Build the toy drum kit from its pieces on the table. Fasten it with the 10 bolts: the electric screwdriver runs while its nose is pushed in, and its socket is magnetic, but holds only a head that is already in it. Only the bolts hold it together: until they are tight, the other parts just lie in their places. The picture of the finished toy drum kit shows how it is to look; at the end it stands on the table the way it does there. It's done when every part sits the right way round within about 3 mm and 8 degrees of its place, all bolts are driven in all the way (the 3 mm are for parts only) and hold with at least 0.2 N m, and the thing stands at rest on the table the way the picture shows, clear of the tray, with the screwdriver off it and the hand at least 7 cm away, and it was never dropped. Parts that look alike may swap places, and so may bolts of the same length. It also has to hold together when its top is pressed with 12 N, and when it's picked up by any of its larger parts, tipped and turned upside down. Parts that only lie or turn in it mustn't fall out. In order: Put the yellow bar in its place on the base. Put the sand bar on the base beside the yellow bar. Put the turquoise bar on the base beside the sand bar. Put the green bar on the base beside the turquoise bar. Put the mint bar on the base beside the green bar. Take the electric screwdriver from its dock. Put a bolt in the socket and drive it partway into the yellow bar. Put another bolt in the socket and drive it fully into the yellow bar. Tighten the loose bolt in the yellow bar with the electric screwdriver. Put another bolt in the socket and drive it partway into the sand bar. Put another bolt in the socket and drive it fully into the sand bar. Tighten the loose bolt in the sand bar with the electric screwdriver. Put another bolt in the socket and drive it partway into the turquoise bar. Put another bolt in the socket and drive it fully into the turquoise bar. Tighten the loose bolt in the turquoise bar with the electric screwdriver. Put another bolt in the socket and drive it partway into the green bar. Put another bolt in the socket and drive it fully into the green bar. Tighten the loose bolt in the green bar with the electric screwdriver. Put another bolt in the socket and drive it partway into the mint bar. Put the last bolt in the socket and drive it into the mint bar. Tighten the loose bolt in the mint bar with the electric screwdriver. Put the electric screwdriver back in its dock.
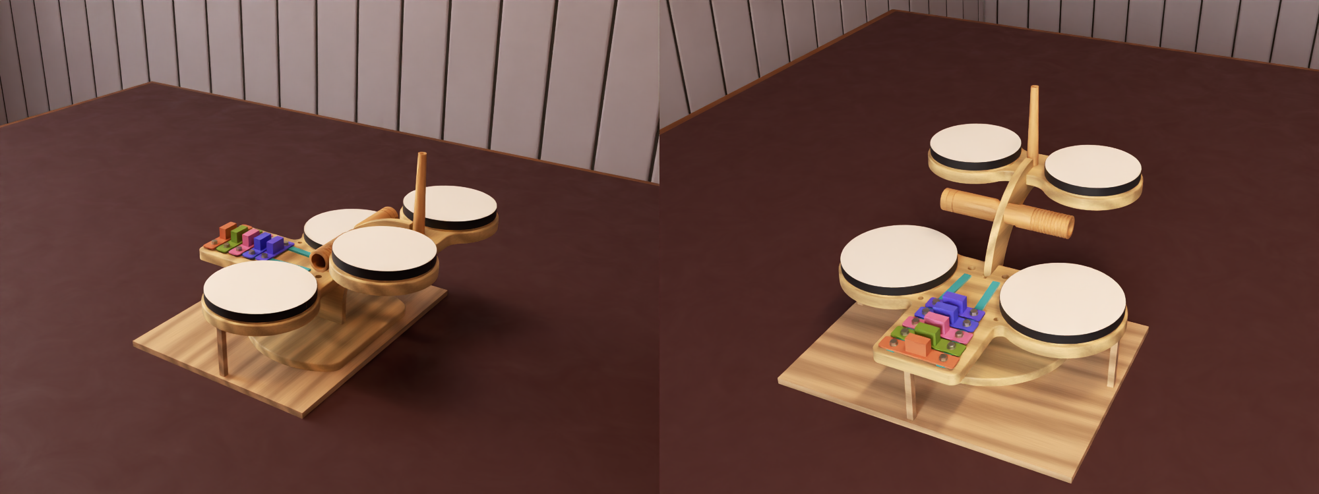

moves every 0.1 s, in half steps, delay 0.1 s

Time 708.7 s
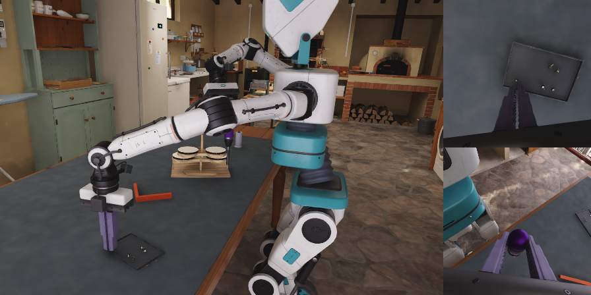C517 R511570538528579445410502456035e532501637 L430634439502600499597498477005e500541443

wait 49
L501500502500502500500
L502500509500508500500
L503500515498514501500
L503504515498512501500
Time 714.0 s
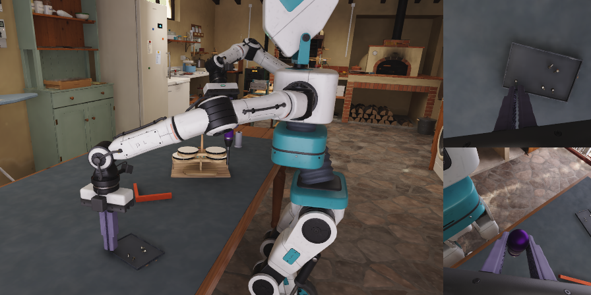C517 R511570538528579445410502456035e532501637 L431634440502600499596498474005e500540442

L503508508500508500500
L500510503
L501508502
L504504505
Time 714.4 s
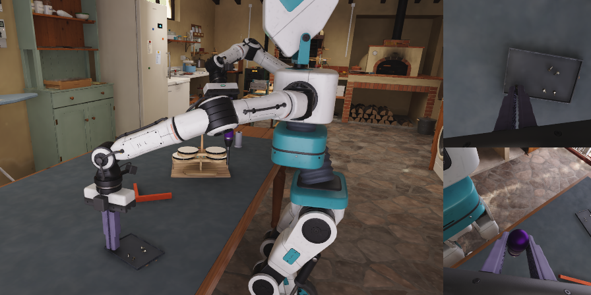C517 R511570538528579445410502456035e532501637 L431636442502600498595498469005e500541442

L507502510500500500497
L508502511
L511502512
L511502512500500500508
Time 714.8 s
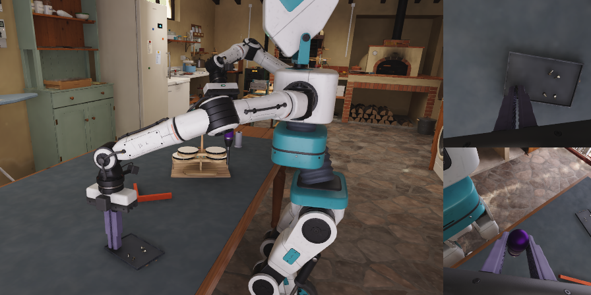C517 R511570538528579445410502456035e532501637 L432636444501600498595498469001e501540441

L509504508
L505498504
L502494499499500498513
L496490491
